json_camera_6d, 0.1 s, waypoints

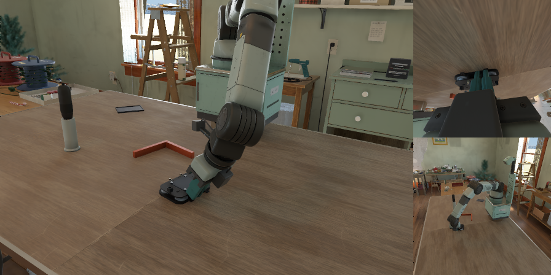R -27 125 735, -40 67 63, -66 26 -70, 6. Camera 414, 3 -93 -37
{"arm": {"position": [-0.027, 0.125, 0.735], "rotation": [0.633, 0.697, -0.338, -0.662, 0.260, -0.703], "gripper": 0.006}}

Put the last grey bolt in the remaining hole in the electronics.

{"arm": {"position": [-0.027, 0.124, 0.734], "rotation": [0.633, 0.697, -0.338, -0.662, 0.260, -0.703], "gripper": 0.011}}
